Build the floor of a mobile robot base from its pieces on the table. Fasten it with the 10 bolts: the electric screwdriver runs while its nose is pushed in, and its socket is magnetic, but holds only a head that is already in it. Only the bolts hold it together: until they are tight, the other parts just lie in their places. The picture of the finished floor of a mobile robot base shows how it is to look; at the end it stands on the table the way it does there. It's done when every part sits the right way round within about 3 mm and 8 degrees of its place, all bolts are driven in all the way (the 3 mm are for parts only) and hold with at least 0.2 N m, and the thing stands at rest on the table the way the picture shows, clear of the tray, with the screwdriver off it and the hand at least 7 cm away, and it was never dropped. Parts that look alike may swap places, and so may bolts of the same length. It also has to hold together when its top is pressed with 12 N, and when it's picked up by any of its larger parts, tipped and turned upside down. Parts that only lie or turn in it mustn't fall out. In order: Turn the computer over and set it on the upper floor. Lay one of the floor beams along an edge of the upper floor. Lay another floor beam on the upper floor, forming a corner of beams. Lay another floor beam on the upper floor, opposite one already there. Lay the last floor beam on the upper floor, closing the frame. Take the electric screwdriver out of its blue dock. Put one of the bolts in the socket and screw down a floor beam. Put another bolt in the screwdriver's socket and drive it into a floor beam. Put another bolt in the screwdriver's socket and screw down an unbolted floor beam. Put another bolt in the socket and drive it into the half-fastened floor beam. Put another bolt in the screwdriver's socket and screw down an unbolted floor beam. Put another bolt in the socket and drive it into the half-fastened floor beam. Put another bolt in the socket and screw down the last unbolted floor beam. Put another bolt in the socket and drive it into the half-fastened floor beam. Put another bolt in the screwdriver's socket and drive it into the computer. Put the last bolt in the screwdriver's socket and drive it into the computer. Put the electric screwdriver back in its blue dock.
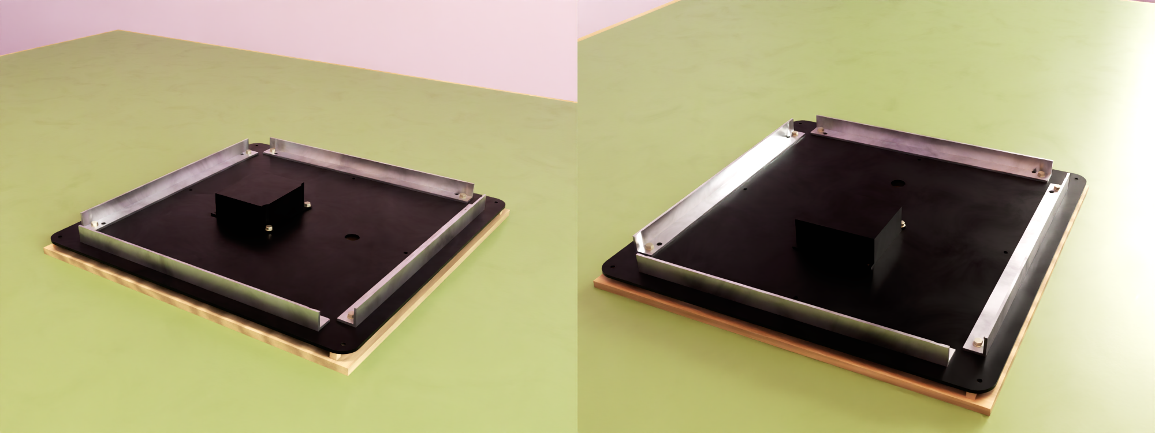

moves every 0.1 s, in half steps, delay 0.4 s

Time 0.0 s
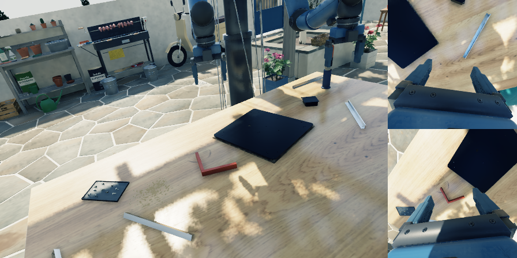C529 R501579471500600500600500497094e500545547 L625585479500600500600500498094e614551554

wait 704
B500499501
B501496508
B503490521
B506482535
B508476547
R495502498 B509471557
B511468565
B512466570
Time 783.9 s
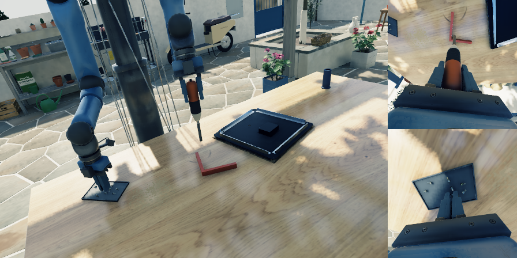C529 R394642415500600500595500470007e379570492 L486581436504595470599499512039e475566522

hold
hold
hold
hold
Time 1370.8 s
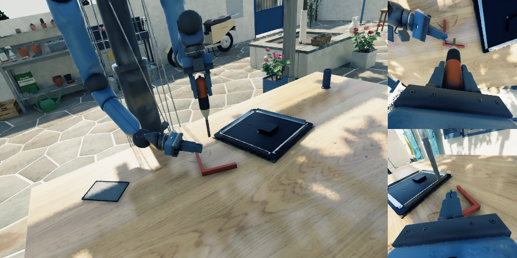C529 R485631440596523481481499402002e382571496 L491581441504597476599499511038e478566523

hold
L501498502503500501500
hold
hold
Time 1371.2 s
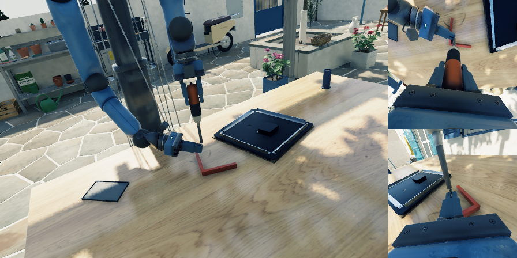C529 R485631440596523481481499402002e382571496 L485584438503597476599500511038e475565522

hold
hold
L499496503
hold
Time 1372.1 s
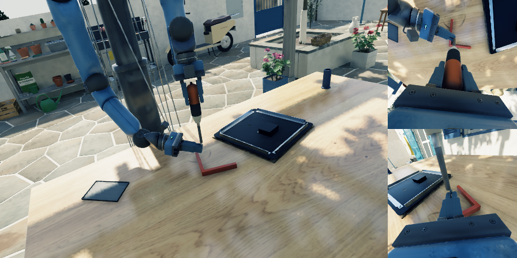C529 R485631440596523481481499402002e382571496 L485584438503597477599500511038e476565521

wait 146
L501498496
L500500494
R498498501 L499502496
L497502499
L498504501
L499504503
R502498499499498496500 L501504502
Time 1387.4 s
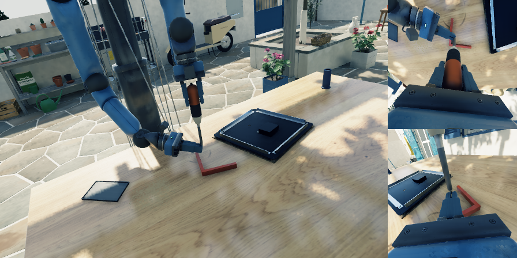C529 R485631440596523481481499402002e382571496 L485585437503597477599500511038e476565521

R502496499499498492500 L500506500
R504494501497500486500 L500506500
R504494501496500482500
R504494501497500480500
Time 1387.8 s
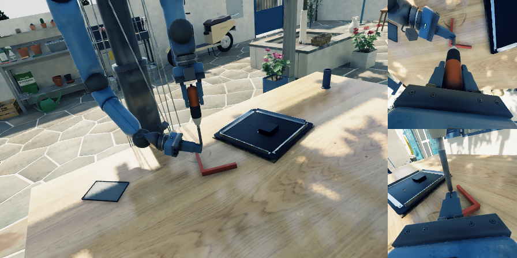C529 R485632440596523482481499402002e382571496 L485586437503597477599500511038e476565521

R504494501496500478500
R503494501495500481500 L498502501
R502494499497500486500 L497502499
R502494499497500492500
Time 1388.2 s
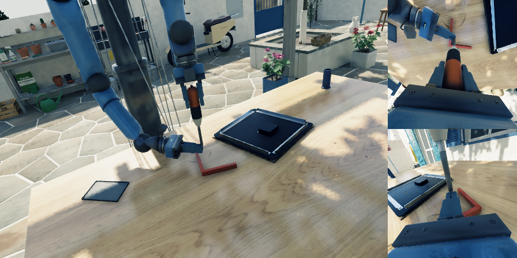C529 R485631440598511482482500402001e387570491 L485586437503597477599500511038e476565521

R502494499499500496500 L500500500
R501496502
L499502503
L499498503
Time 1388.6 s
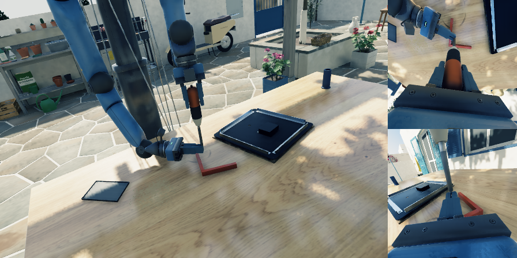C529 R486631439598501481481499402002e392568486 L485586437503597477599499511038e475565521

L498494501
hold
L498498501
hold
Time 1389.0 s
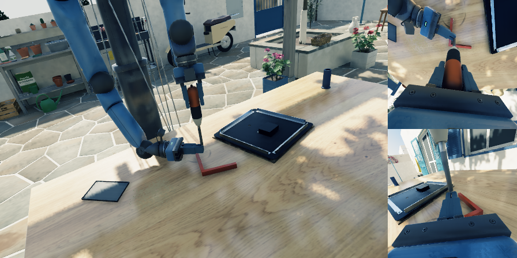C529 R486631440598500481481499402002e393568486 L485586437503597477599499511038e476565521

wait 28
L500492500
L500484500
L500476500
L500474500498500501500
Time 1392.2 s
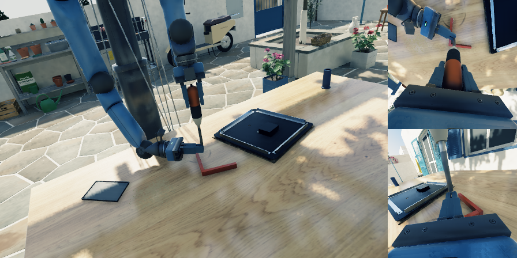C529 R486631440598500481481499402002e393568486 L485586437503597477599499511038e476565521

L502480499
L501488502
hold
hold
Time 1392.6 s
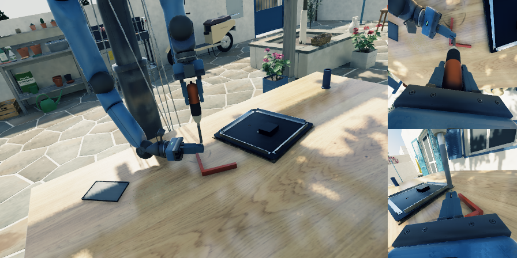C529 R486631440598500481481499402002e393568486 L486582437503597476599500511038e476564520

L500498500
hold
hold
hold
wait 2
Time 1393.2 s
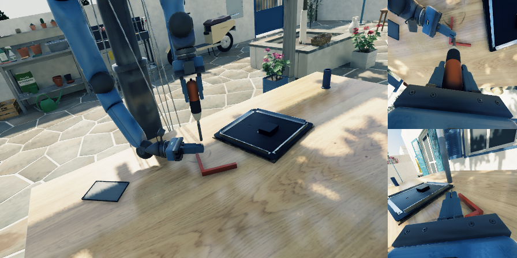C529 R486631440598500481481499402002e393568486 L486581437503597476599500511038e476564519

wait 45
L497498499
hold
hold
R492500503
R481500507
R475490520486494503500
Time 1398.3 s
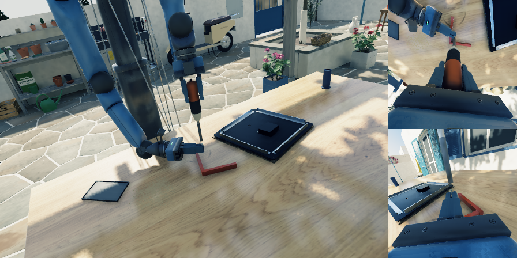C529 R486631440598500481481499402002e393568486 L486581436503597476599500511038e476564519

R474476539468484505500
R484464555451474507500
R497458567439466509500
R504458569433464509500
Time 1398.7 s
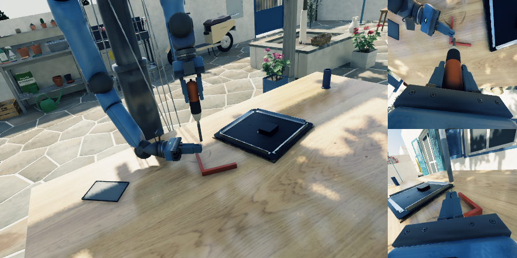C529 R483630442599500483483495402002e388569489 L486581436503597476599500511038e476564519

R506464568432462507500
R505472566432460506500
R501478561432460501500
R499484556434460499500
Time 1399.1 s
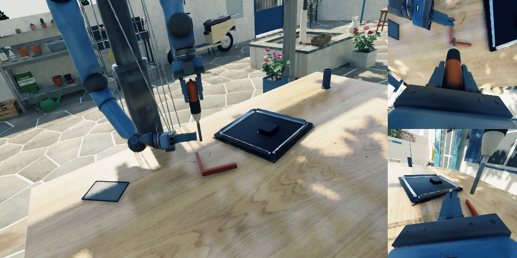C529 R481622455600505506507453412002e379571499 L485581436503597476599500511038e476564519

R498490552435458498500
R495498546435456498500
R494502543437456495500
R492504537438454493500
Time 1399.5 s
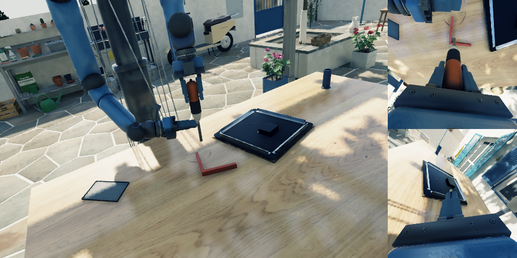C529 R481617467595515528528420447002e377571502 L486581436503597476599500511038e476564519

R492508531438452493500
R492512526440452492500
R490516520442450491500
R490520512442448491500
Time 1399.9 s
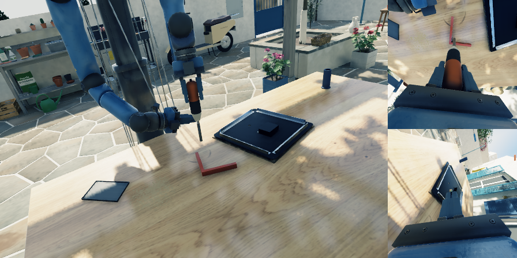C529 R480617478581533548532406510002e377571501 L486581436503597476599500511038e476564519

R491524505443448491500
R493526498446446492500
R496526489446444492500
R498528482448442491500
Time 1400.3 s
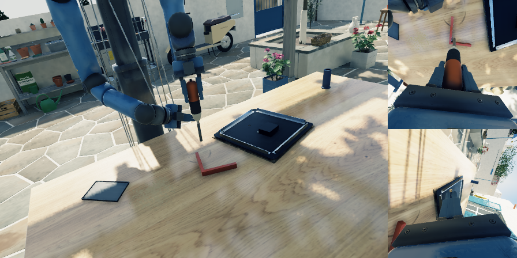C529 R478620482566550556515418555002e379571499 L486581436503597476599500511038e476564519

R499530475450440492500
R501530468451440494500
R505530460452438496500
R508528452453438498500
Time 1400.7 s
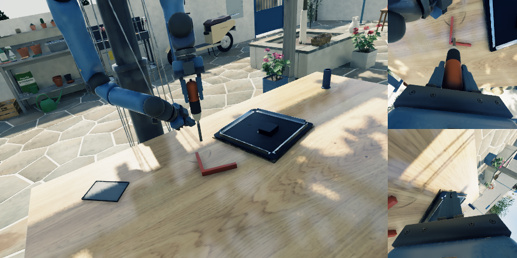C529 R477627480543572554474452584002e387570494 L486581436503597476599500511038e476564519

R513528447455436499500
R514524450462444501500
R509510471479470501500
hold
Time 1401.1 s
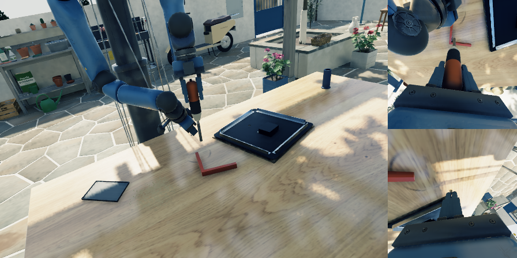C529 R478634471523589540434484574002e397568489 L486581436503597476599500511038e476564519

hold
hold
hold
R500500500
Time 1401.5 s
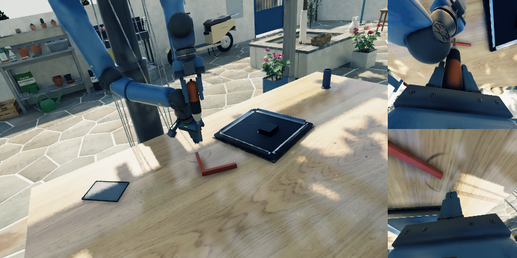C529 R480637464513595529417495555002e403566486 L486581436503597476599500511038e476564519

hold
hold
hold
hold
